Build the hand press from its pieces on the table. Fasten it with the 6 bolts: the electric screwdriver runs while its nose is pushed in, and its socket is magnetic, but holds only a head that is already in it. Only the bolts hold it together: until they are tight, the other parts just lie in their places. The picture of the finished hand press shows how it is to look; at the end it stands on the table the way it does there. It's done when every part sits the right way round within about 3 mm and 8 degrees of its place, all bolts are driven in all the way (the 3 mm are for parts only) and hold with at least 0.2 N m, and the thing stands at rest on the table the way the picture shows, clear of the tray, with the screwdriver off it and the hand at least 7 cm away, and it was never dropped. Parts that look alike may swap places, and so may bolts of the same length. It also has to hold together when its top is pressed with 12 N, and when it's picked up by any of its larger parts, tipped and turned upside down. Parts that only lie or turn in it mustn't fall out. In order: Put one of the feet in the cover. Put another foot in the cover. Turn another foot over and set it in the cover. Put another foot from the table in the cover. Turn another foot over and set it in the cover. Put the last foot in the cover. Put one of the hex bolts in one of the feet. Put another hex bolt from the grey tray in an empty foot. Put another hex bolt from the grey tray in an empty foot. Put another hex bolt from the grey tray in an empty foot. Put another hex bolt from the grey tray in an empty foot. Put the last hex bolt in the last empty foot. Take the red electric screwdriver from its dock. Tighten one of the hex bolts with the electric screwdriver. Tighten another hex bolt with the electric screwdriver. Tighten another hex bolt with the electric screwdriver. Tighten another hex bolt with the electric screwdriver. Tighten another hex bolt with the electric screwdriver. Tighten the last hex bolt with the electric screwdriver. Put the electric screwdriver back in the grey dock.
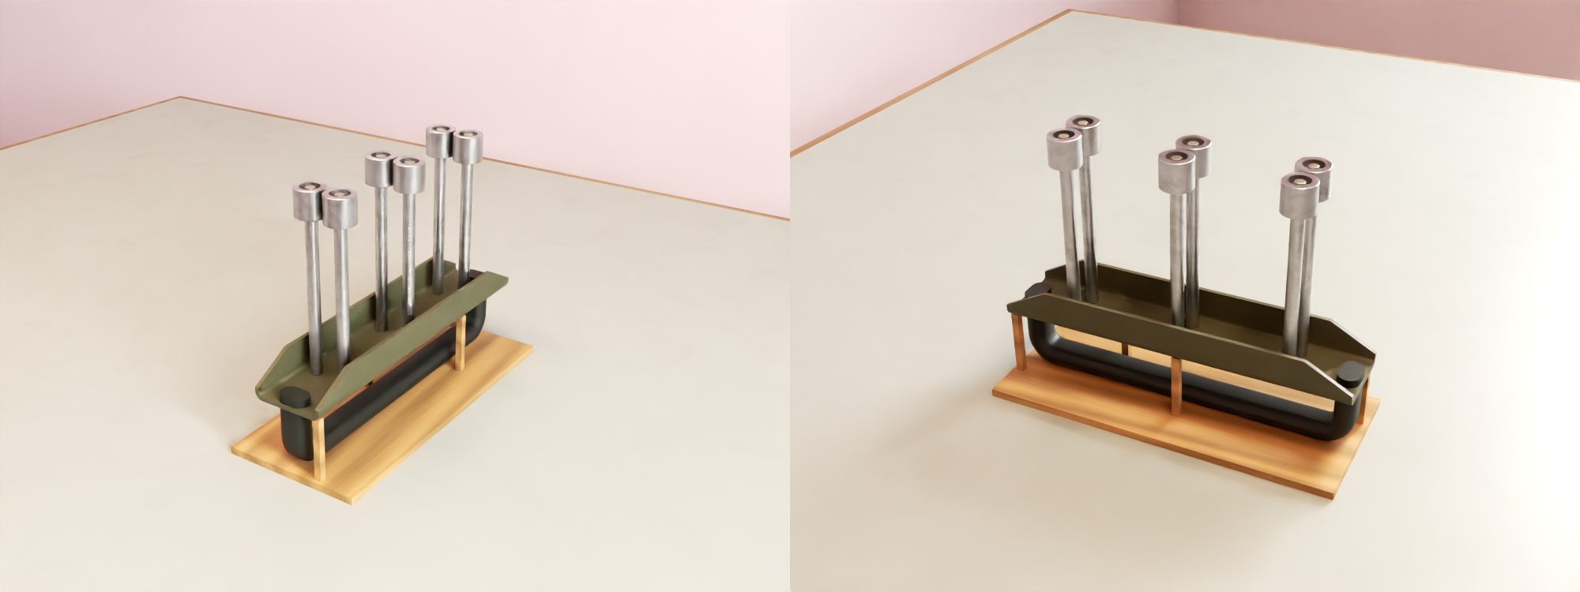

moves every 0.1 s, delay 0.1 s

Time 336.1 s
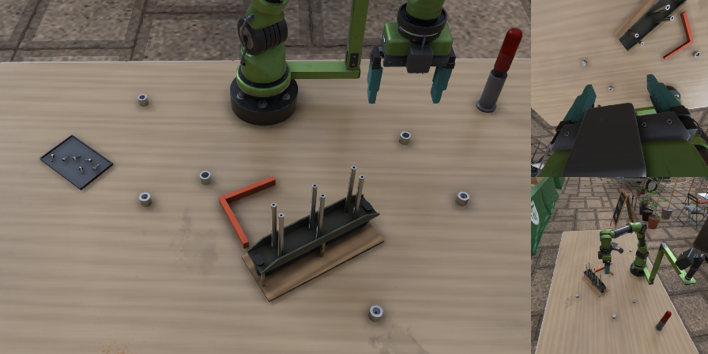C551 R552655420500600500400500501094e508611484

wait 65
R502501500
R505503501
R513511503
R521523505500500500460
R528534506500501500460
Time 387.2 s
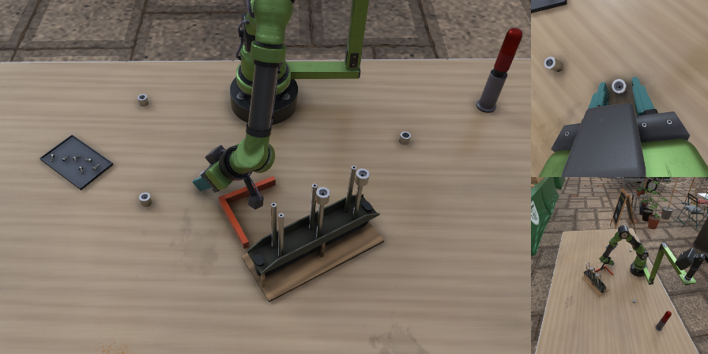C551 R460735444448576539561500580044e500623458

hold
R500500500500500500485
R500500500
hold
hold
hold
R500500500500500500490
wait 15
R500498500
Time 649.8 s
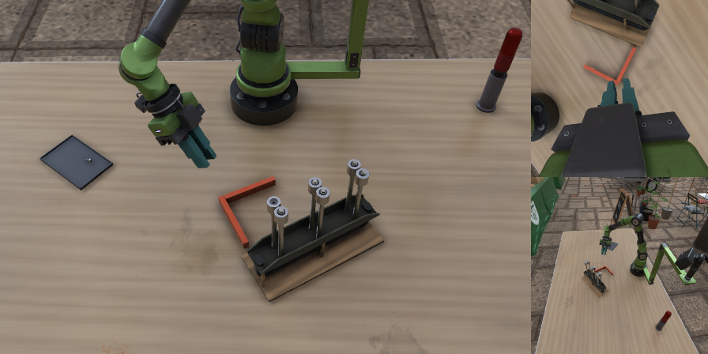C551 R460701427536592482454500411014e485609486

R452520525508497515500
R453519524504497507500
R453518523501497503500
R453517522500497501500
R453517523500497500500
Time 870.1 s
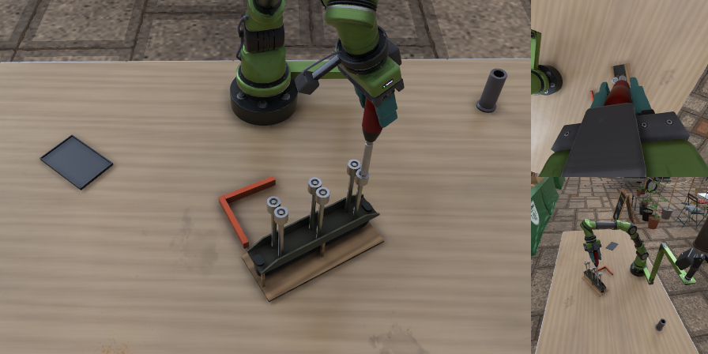C551 R539650407530594517549500413038e501616469

R499502500500500501500
hold
hold
hold
hold
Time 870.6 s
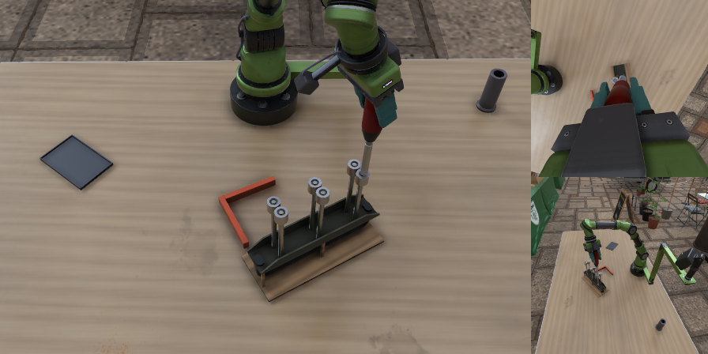C551 R539650407530594516549500413038e501616469

R500502500
hold
hold
hold
hold
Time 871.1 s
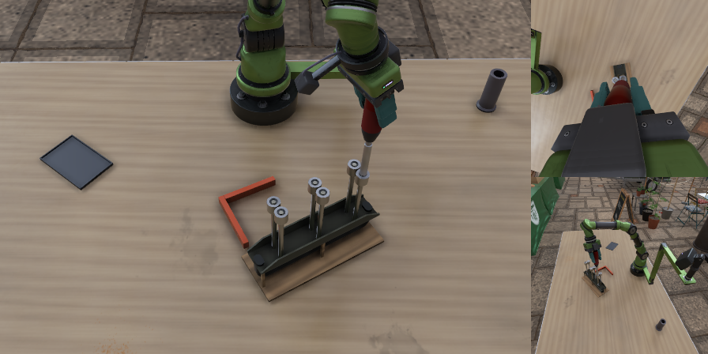C551 R539650407529594517549501413038e501616469

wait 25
R500500500
R500499501
R500498501
hold
hold
hold
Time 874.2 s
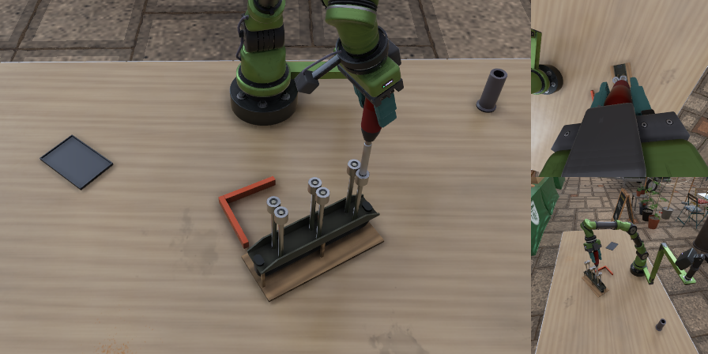C551 R539650407529594517549500413038e501616470

hold
R500500500
R500501500
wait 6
R500501500
hold
R500502500
R500503500
R500503500
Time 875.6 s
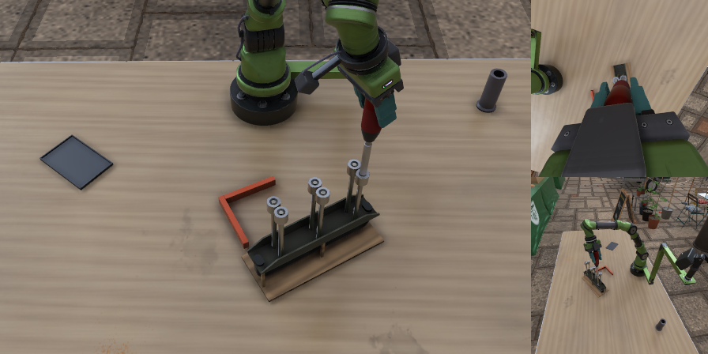C551 R539650407529594516549500413038e501616470

R500503500
R500504500
hold
hold
R500503500
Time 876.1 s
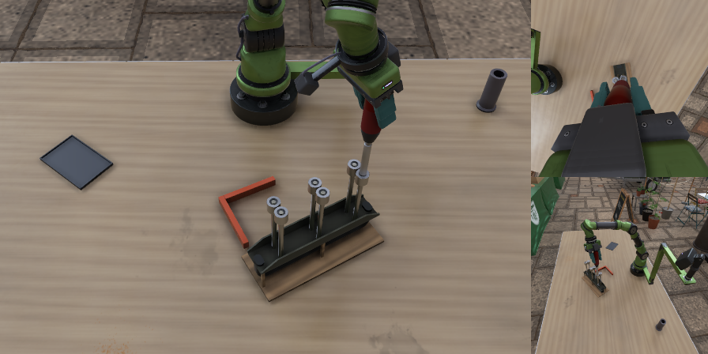C551 R539651407529594516549500413038e501616470

hold
R499504500
hold
R500504499
hold
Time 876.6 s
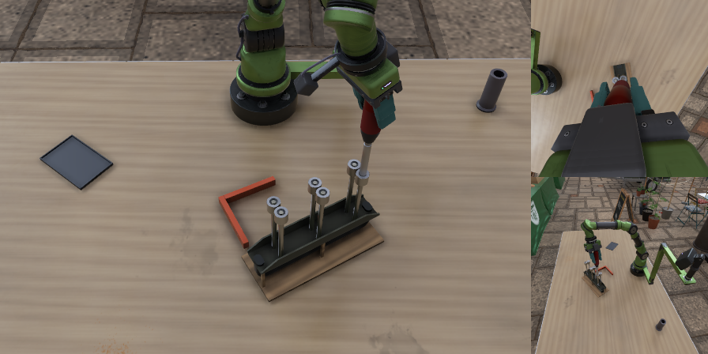C551 R539651407530594516549500413038e501616470

hold
R501504500
hold
hold
R500504499
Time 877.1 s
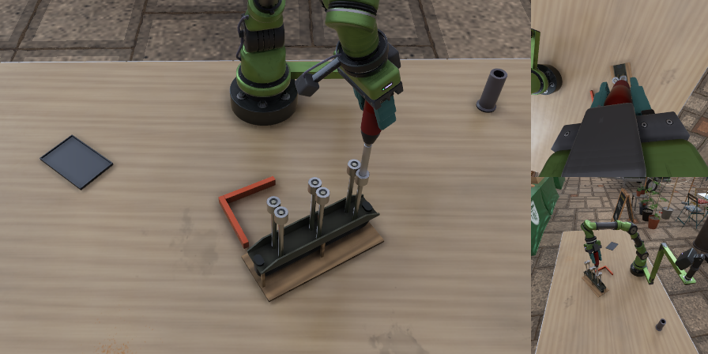C551 R539652407529594516549500413038e501616470

hold
R499504499
hold
hold
hold
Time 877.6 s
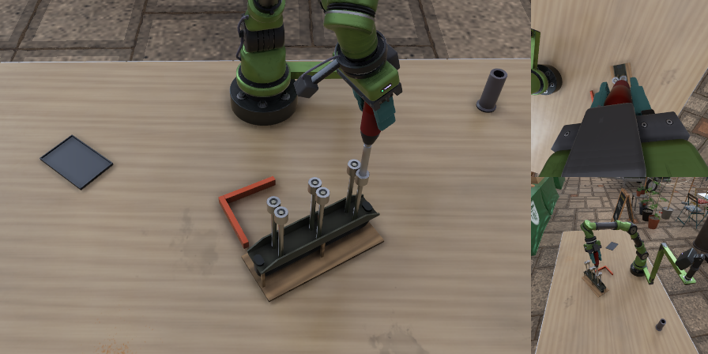C551 R539652407530594517549500413038e501616470

R500504499
hold
R500505500
hold
hold
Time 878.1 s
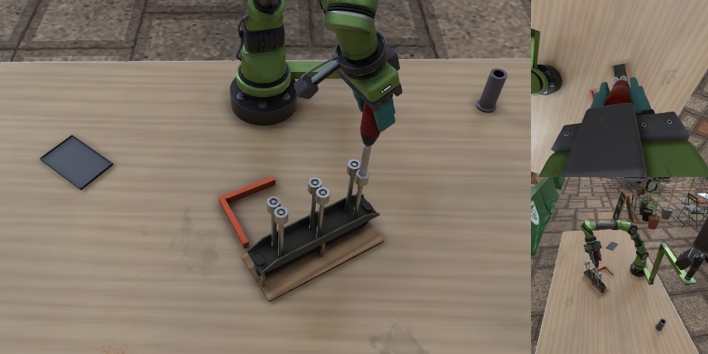C551 R539652407530594516549500413038e501616470

hold
R500505500
hold
R500504499
hold
